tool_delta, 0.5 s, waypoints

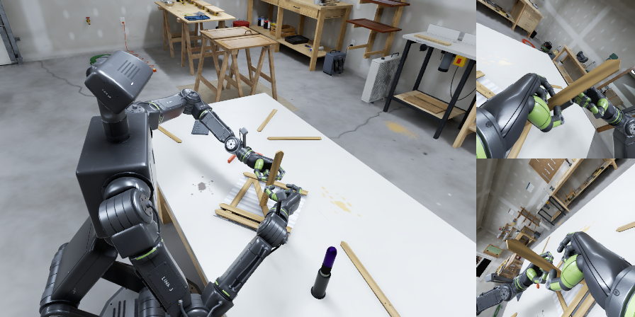R 161 673 783, -29 11 95, 95 12 28, 25, tips 16 19 107, 17 75 108, 7 44 74, -10 40 66, -21 39 60. L 146 712 845, 15 19 -97, -98 -6 -16, 11, tips 17 -29 106, 18 -65 107, 6 -45 62, -10 -43 56, -22 -42 51. Base. Camera 942, 2 59 81, 100 -4 0

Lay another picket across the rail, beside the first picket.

R486490476508474484501t500500500i500500500m500500500r500500500l500500500 L473502495485467524489t501492497i501508497m500500501r500500500l500500500 B500500500
